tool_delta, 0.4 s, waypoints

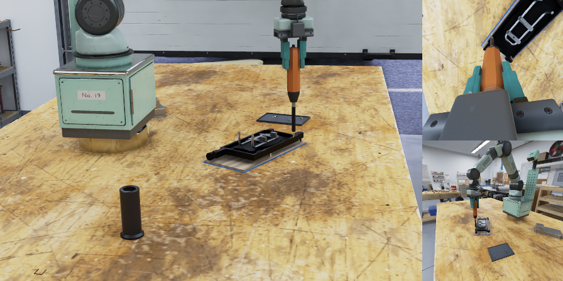R 212 335 1741, 1 100 0, -98 1 -18, 32. Camera 570, -1 30 95, 100 2 0

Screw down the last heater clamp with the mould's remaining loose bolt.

R500500473500500500468
